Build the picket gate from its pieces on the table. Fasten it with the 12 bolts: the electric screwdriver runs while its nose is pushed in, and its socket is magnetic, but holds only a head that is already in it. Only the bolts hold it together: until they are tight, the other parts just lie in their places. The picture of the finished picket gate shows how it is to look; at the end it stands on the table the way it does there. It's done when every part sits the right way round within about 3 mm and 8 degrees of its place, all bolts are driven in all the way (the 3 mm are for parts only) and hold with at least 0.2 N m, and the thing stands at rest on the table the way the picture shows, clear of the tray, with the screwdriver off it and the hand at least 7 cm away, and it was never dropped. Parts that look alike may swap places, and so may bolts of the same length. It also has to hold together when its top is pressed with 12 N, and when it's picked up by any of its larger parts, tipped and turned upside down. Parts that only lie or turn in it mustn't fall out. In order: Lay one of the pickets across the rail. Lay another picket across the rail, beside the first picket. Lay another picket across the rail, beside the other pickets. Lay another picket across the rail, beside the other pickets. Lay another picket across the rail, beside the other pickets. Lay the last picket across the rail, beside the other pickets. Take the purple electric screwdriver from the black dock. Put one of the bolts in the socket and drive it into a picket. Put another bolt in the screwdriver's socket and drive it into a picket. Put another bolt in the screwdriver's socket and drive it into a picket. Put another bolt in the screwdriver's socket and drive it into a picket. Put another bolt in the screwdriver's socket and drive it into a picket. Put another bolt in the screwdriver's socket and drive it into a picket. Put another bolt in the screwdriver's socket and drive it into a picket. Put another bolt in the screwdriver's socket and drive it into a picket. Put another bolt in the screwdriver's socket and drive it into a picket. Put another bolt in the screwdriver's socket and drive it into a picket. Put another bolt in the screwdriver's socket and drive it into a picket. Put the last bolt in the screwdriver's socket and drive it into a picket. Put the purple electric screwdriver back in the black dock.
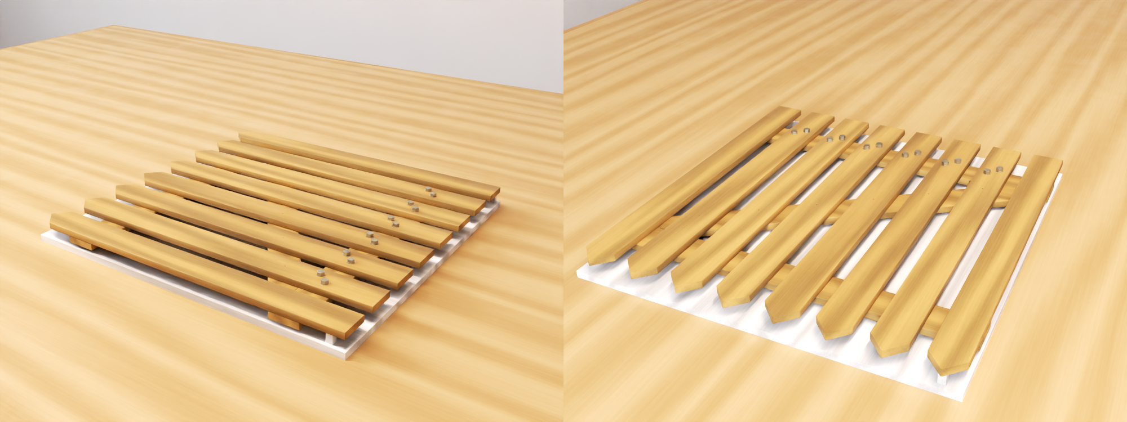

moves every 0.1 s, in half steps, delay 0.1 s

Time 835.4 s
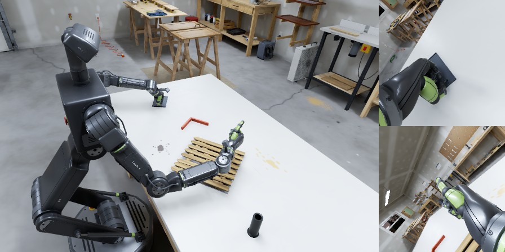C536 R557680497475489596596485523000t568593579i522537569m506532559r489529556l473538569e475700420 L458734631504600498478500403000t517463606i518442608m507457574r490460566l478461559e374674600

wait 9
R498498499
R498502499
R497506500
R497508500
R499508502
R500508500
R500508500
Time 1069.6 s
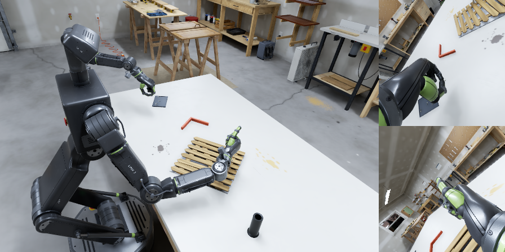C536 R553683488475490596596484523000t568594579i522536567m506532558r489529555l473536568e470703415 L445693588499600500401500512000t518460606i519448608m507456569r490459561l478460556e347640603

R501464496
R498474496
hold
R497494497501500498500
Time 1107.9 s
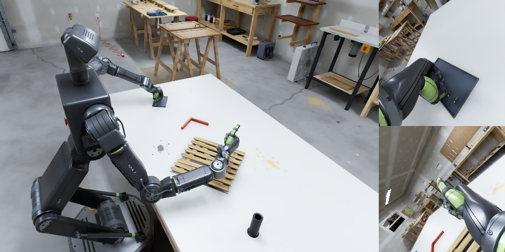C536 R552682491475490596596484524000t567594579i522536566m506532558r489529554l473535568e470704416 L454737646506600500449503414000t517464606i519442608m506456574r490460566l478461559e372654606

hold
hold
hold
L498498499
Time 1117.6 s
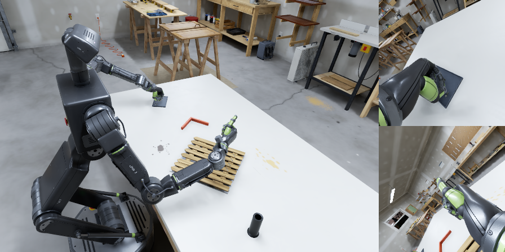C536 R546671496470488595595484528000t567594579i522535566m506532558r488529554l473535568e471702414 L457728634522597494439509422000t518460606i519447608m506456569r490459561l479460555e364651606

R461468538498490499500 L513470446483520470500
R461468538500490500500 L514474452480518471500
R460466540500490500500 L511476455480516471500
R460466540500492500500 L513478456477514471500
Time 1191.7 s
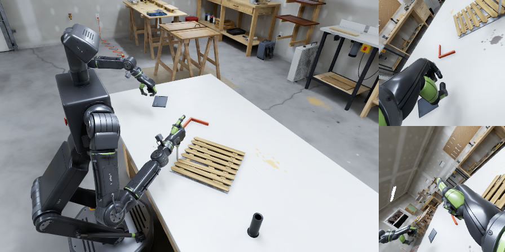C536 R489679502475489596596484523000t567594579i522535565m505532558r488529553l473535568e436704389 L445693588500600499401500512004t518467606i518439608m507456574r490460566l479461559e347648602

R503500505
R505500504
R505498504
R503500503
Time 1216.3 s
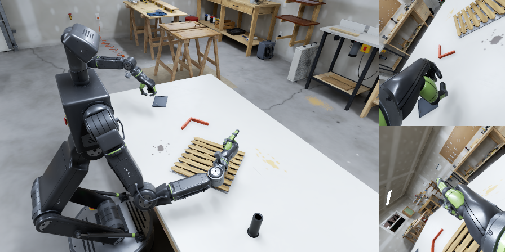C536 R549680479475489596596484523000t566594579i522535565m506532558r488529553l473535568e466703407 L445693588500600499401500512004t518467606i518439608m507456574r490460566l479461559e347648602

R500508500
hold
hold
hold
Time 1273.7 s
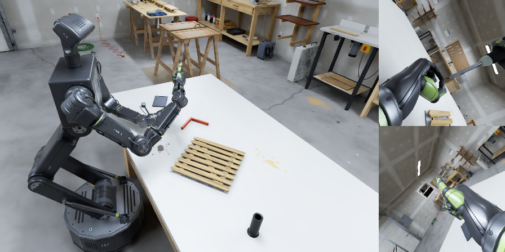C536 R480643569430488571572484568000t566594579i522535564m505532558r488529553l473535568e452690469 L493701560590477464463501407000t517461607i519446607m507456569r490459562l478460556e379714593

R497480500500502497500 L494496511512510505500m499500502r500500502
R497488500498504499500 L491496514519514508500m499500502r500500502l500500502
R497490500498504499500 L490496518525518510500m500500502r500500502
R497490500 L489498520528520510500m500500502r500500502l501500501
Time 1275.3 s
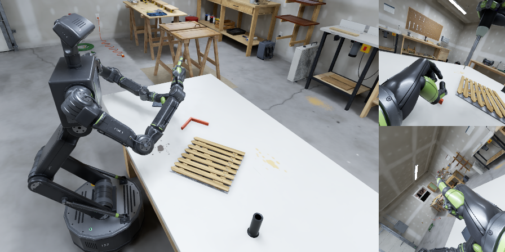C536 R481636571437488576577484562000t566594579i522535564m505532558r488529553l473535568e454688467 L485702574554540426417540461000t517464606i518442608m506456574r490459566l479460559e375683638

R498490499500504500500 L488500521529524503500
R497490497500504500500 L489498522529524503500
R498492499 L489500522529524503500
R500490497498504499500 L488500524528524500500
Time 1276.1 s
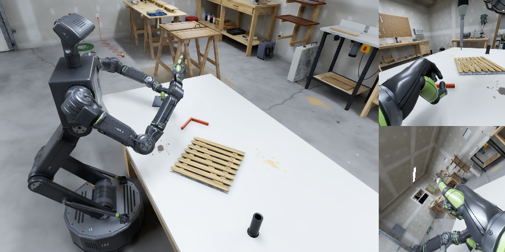C536 R481633571440488579580485558000t566594579i522535564m505532558r488529553l473535568e455686466 L479705585527572435411543511000t517464606i518442608m506456574r490459566l479460559e375669645

R498490499501504498500 L483508527527526499500
R498492499 L484508529528526497500
R498492499498502499500 L483510530527526496500
R498490499498504499500 L479510532525528495500e506488505
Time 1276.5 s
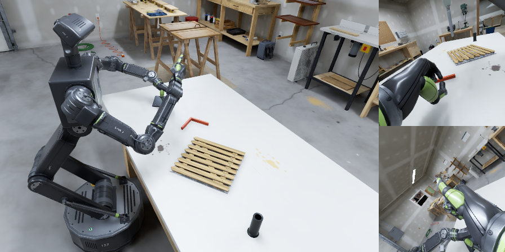C536 R481632572442488581581484556000t566594579i522535564m505532558r488529553l473535568e455686466 L475708592516583447416540537000t517464606i518442608m506456574r490459566l479460559e375667646

R500490497e506490492 L478514533524528496500
R498490496500502500500 L478516536527528496500
R500490497500504500500 L477518538525528495500
R498492499 L474522541524528496500
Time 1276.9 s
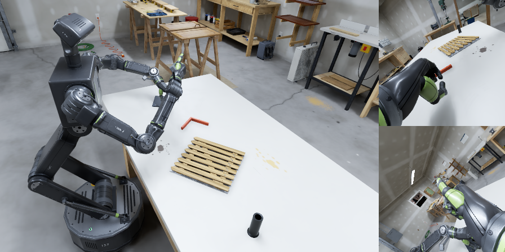C536 R482631572445488582583484554000t566594579i522535564m505532558r488529553l473535568e457684464 L469713602509592462429533563000t517464606i518442608m506456574r490459566l479460559e376665647

R497492500498502499500 L472526544524528496500
R497492500498502499500 L473526545523530498500
R498492499 L471530548521532499500
R500492497500504500500 L469532550520532498500
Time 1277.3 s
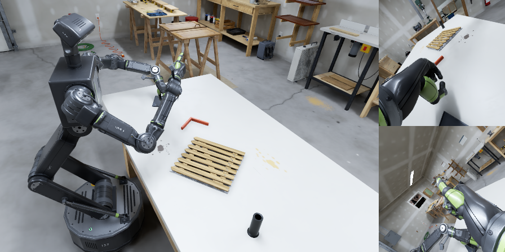C536 R482630572446488583584484553000t566594579i522535564m505532558r488529553l473535568e457683464 L464718611505597475444524579000t517464606i518442608m506456574r490459566l479460559e377665647

R500492497 L468536551518532500500
R498490496498502499500 L467536553517534501500
R497490497498502499500 L468538554513532503500
R497492497 L471536551510530503500
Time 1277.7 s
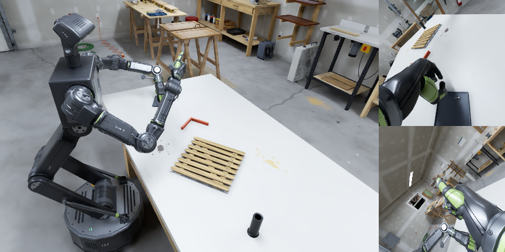C536 R482628572448489584585485551000t566594579i522535564m505532558r488529553l473535568e458682464 L456728625500599487468512594000t517464606i518442608m506456574r490459566l479460559e380666646

R498494499501504498500 L479526535506522502500
R500492497 L486516520504512501500
R497492497498502499500 L491510508
R497490497498502499500 L494506501502502501500
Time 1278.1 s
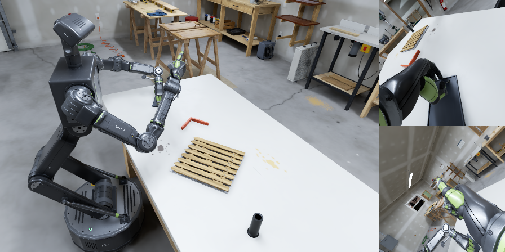C536 R482627573449488585586484549000t566594579i522535564m505532558r488529553l473535568e458682464 L453733631498599490478509597000t517464606i518442608m506456574r490459566l479460559e382668645

R498492499 L497502497
R498494499500502500500 L500500497
R498494499 L500500497
R497494497498502499500 L498500499
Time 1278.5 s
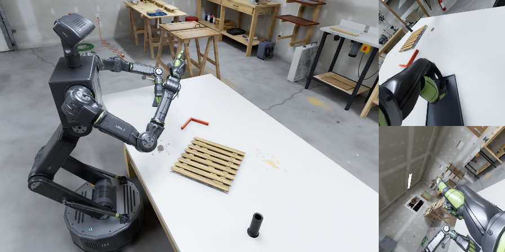C536 R482627573450488586586484548000t566594579i522535564m505532558r488529553l473535568e458682464 L453734631497599490479509597000t517464606i518442608m506456574r490459566l479460559e382668645

hold
hold
R500498497500500500500
hold
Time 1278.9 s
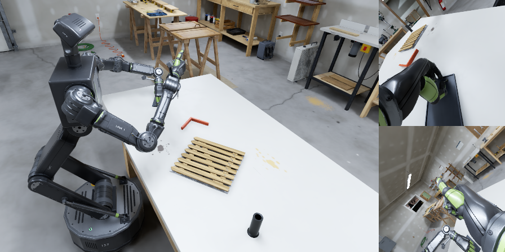C536 R482626573451489586587484547000t566594579i522535564m505532558r488529553l473535568e458682464 L453734631497599490478509597000t517464606i518442608m506456574r490459566l479460559e383668644

hold
R497496497
hold
hold
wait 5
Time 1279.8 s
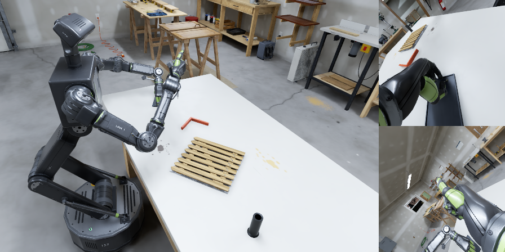C536 R482626573451488586587484547000t566594579i522535564m505532558r488529553l473535568e458682464 L453734631497599490478509597000t517464606i518442608m506456574r490459566l479460559e383668644

hold
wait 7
L498498496
L495500496
L492502494
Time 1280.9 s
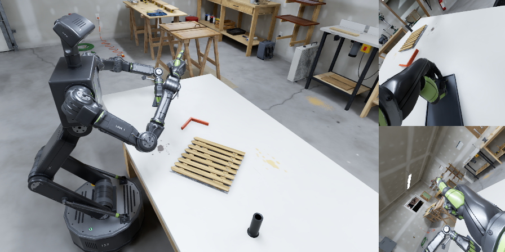C536 R482626573451488586587484547000t566594579i522535564m505532558r488529553l473535568e458682464 L453734630497599490478509597000t517464606i518442608m506456574r490459566l479460559e382668644

L494504495
L495506496
L497508497
L497508497
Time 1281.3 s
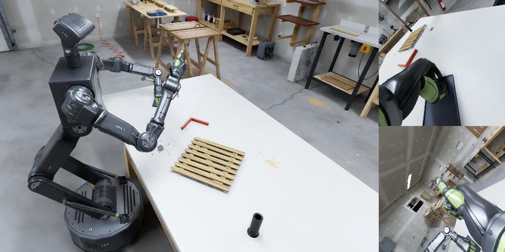C536 R482626573451488586587484547000t566594579i522535564m505532558r488529553l473535568e458682464 L452736630497599490478509597000t517464606i518442608m506456574r490459566l479460559e382669644

L498506499
L498498499
hold
Li500499501
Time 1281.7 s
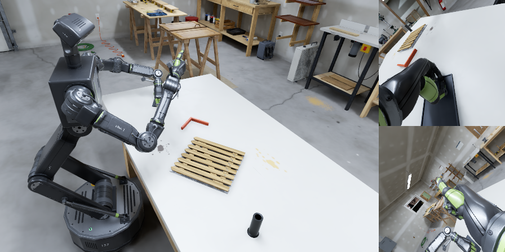C536 R482626573451488586587484547000t566594579i522535564m505532558r488529553l473535568e458682464 L452736630497599490478509597000t517464606i519442607m506456574r490459566l479460559e382669644

hold
Li500499501
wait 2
Li499500501
L496498502i499500502
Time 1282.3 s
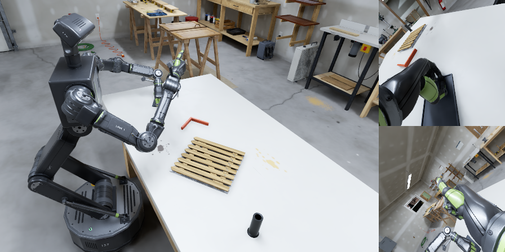C536 R482626573451488586587484547000t566594579i522535564m505532558r488529553l473535568e458682464 L452736630497599490478509597000t517464606i519442607m506456574r490459566l479460559e382669644

L495498506
L497500510
L497502510
Li500500499
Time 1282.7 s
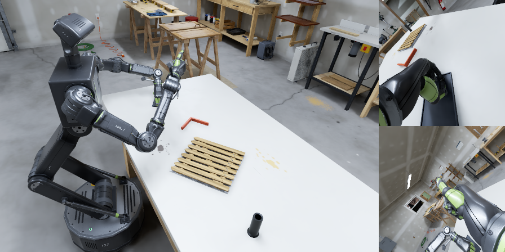C536 R482626573451488586587484547000t566594579i522535564m505532558r488529553l473535568e458682464 L451737632497599490478509597000t517464606i518442609m506456574r490459566l479460559e382669644

Li500500499
hold
hold
hold
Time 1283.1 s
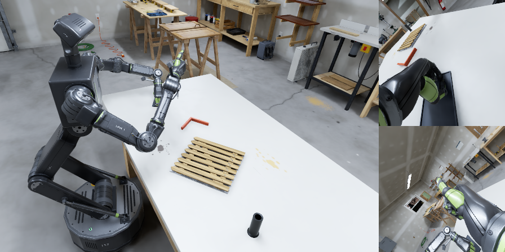C536 R482626573451488586587484547000t566594579i522535564m505532558r488529553l473535568e458682464 L451737632497599490478509597000t517464606i518442608m506456574r490459566l479460559e382669644

L498498499
L497502497
L498504496
L498506496i500502499
Lt500497501i501505500
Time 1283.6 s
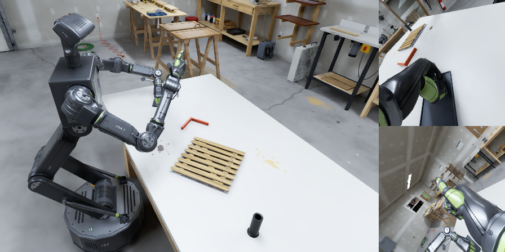C536 R482626573451488586587484547000t566594579i522535564m505532558r488529553l473535568e458682464 L451737632497599490478509597000t517464606i518442608m506456574r490459566l479460559e382669644

hold
L498504496i500505500
Lt500497501i500504500
hold
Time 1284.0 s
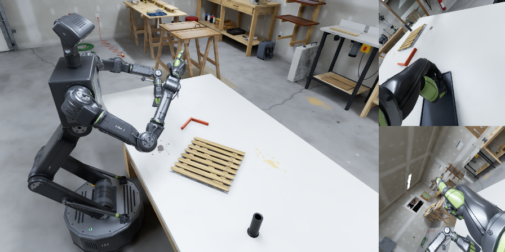C536 R482626573451488586587484547000t566594579i522535564m505532558r488529553l473535568e458682464 L451737632497599490478509597000t517461606i519446608m506456574r490459566l479460559e382669644

Lt500501500i500501499
Lt501499498i501504497m500500499r500500499l500500499
Lt501497497i501506496m500500497r500500497l500500497
Lt501496498
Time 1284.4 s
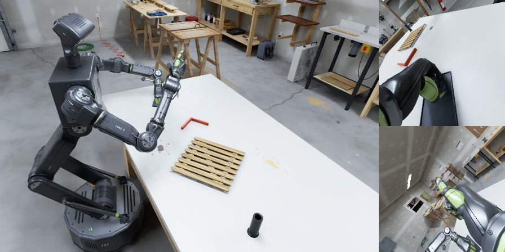C536 R482626573451488586587484547000t566594579i522535564m505532558r488529553l473535568e458682464 L452737632497599490478509597000t518460606i519447607m506456573r490459565l479460559e382669644

L496502499t500498499i501503499m500500497r500500497l501500497
L496496499t499500500i500501500m500500497r500500497
L496488499m500500497l500499498
L498482499r500499499
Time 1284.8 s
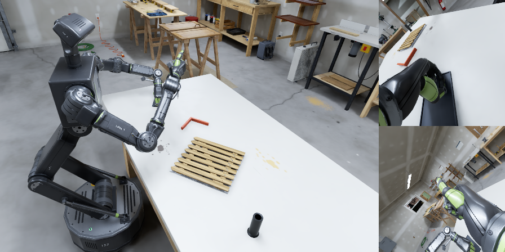C536 R483626573451488586587485547000t566594579i522535564m505532558r488529553l473535568e458682464 L451736632497599490478509597000t517461605i519447608m506456569r490460561l479460555e382669644

L498480499t500499500
Lm500500501l500500501
Lr500500501
L500496497
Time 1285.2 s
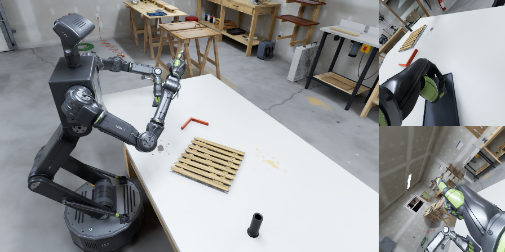C536 R482626573451488586587484547000t566594579i522535564m505532558r488529553l473535568e458682464 L451734632497599490478509597000t517461606i519447608m506456568r490459561l479460555e381668645

hold
hold
hold
hold
Lt501499500
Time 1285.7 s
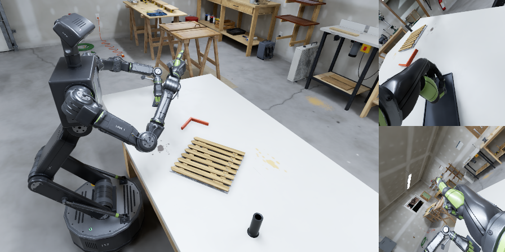C536 R482626573451488586587484547000t566594579i522535564m505532558r488529553l473535568e458682464 L451734632497599490478509597000t517461606i519447608m506456569r490459562l478460555e381668645

hold
hold
hold
hold
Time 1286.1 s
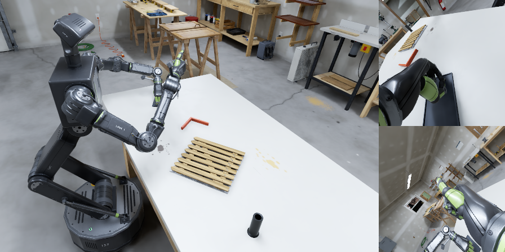C536 R482626573451488586587484547000t566594579i522535564m505532558r488529553l473535568e458682464 L451734632497599490478509597000t518460606i519447608m506456569r490459562l478460555e381668645

hold
hold
Lt500499499
hold
hold
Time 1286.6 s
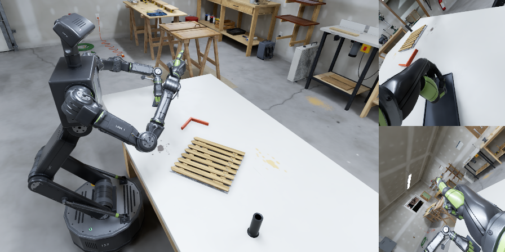C536 R482626573451488586587484547000t566594579i522535564m505532558r488529553l473535568e458682464 L451734632497599490478509597000t518460606i519447608m506456569r490459562l478460555e381668645

hold
hold
hold
hold
hold
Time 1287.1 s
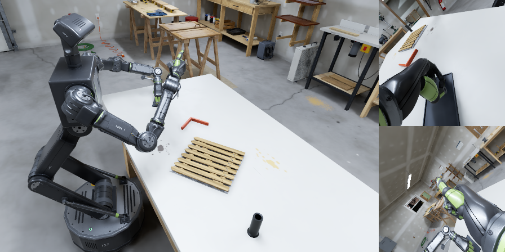C536 R482626573451488586587484547000t566594579i522535564m505532558r488529553l473535568e458682464 L451734632497599490478509597000t518461606i519447608m506456569r490459562l478460555e381668645

hold
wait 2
R499498494
R503504484498502499500 L498492493501496498500
R510510469500504500500 L498484490501490498500
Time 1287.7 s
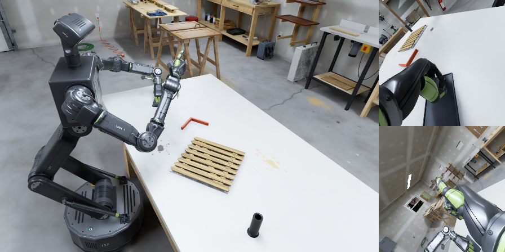C536 R483626573451488586587484547000t566594579i522535564m505532558r488529553l473535568e458682464 L451734632497599490478509597000t518461606i519447608m506456569r490459562l478460555e381668645

R517520444500508500500 L497472487503484500500
R525530425498512499500 L497464482502478501500
R531538414498514499500 L497460479502474501500
R532538410501514498500 L498460477503474500500
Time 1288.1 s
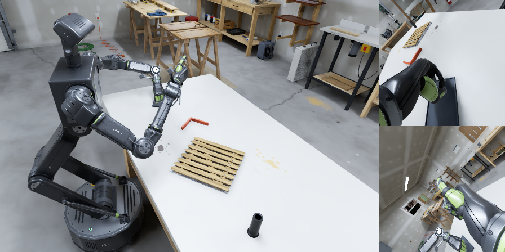C536 R488633560457489590590485541000t566594579i522535564m505532558r488529553l473535568e453686451 L451728629498600492465507594000t518461606i519447608m506456569r490459562l478460555e374664648

R532540410500514500500 L498458477503474500500
R531540412498514499500 L497456479503472500500
R531540412498514499500 L495458478502472501500
R529540410500514500500 L496458476502474501500
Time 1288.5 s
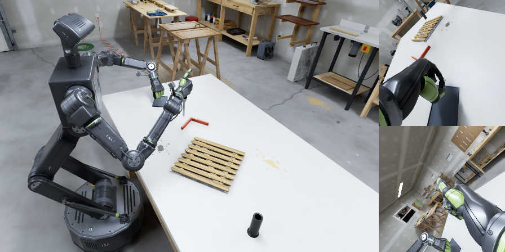C536 R495641544466489593594485532000t566594579i522535564m505532558r488529553l473535568e447690440 L451721626499600494449505586000t518461606i519447608m506456569r490459562l478460555e369659649

R532542410500514500500 L499458476503474500500
R532542410500514500500 L498458477503472500500
R534542411501514498500 L498458477503472500500
R534540411500514497500 L498458477503474500500
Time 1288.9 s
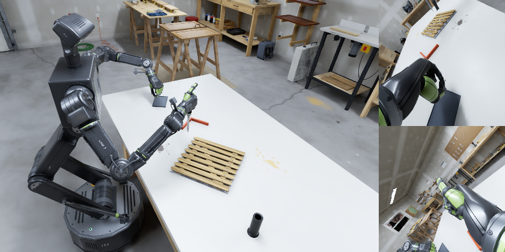C536 R503650525477488597597485521000t566594579i522535564m505532558r488529553l473535568e436694432 L451712621499600495433503574000t518460606i519447608m506456569r490459562l478460555e363652651

R534542411498514499500 L498458477502474501500
R534542409500514500500 L498458477502472501500
R534542409500514500500 L498458477503472500500
R533540413500514500500 L497458479503472500500
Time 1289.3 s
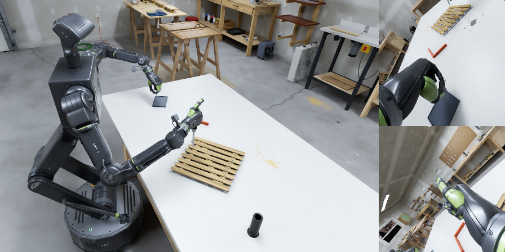C536 R511660506487488599598484511000t566594579i522535564m505532558r488529553l473535568e428698429 L451704617499600497419501559000t518460606i519447608m506456569r490459562l478460555e360647651

R530540416498514499500 L497458479502474501500
R528538422497514500500 L498464480502476501500
R523528441499510502500 L499472486502482501500
R513516462500506500500e497498495 L498482490502488501500
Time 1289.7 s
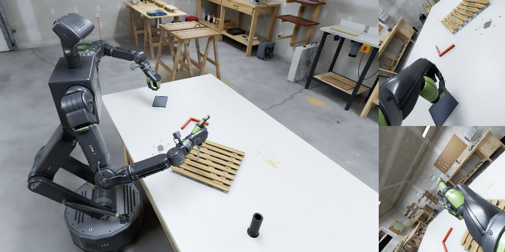C536 R519669488498489599599484500000t566594579i522535564m505532558r488529553l473535567e424701429 L450696612499600499409500542000t518460606i519447608m506456569r490459562l478460555e359645652

R504506483 L497490495
L497496500501498498500
hold
hold
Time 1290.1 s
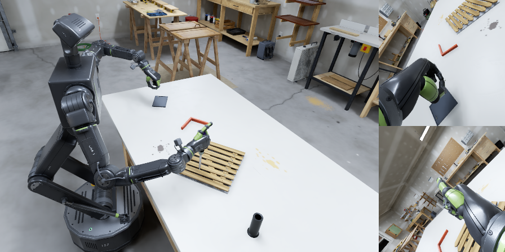C536 R521671483501488599599484497000t566594579i522535564m505532558r488529553l473535567e423700429 L450693611499600500407499537000t518460606i519447608m506456569r490459562l478460555e359644652

L498498499
B500497503
R498496499 B502487510
B504474521
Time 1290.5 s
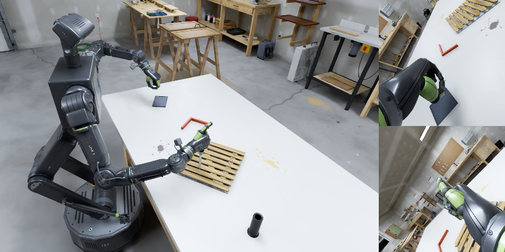C536 R521671483500488599599484498000t566594579i522535564m505532558r488529553l473535567e424701428 L450694612499600500407499537000t518460606i519447608m506456569r490459562l478460555e359644651

B506461531
B508451539
B510444543
B510442545
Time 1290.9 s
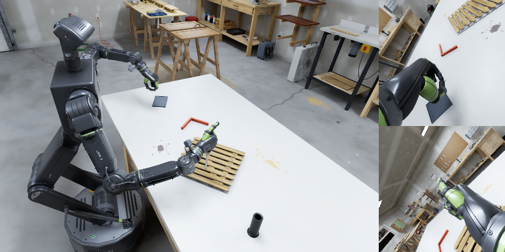C536 R529671482492488599599484506000t566594579i522535564m505532558r488529553l473535567e437700419 L448693604499600500404499529000t518460606i519447608m506456569r490459562l478460555e354645636

R500498503497500500500 B510444545
B509449541
B507458533
B505470524
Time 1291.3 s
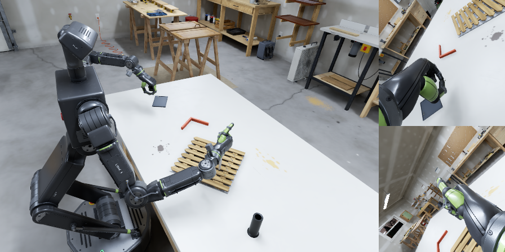C536 R545672480478488597597484520000t566594579i522535564m505532558r488529553l473535567e464700405 L447693590499600500401499515000t518460606i519447608m506456569r490459562l478460555e348644606

B503484514
hold
R492494506
hold
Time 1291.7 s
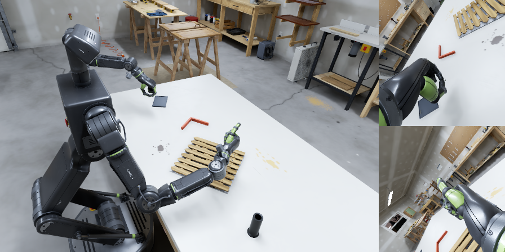C536 R548671481475489596596484524000t566594579i522535564m505532558r488529553l473535567e468700403 L446694587499600500401499511000t518460606i519447608m506456569r490459562l478460555e347644602

hold
hold
R501498496
hold
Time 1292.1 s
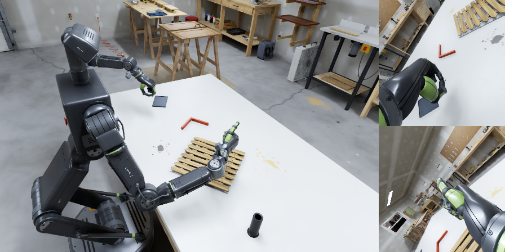C536 R548671481475489596596484523000t566594579i522535564m505532558r488529553l473535567e468700403 L446694587499600500401499512000t518460606i519447608m506456569r490459562l478460555e347644602

hold
hold
hold
hold
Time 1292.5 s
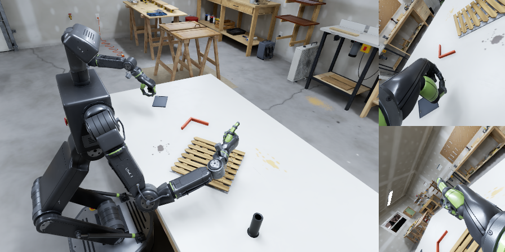C536 R548671481475489596596484523000t566594579i522535564m505532558r488529553l473535567e468700403 L446693587499600500401499512000t518460606i519447608m506456569r490459562l478460555e347644602

R498500499
R497506500
R497512500
R497514500
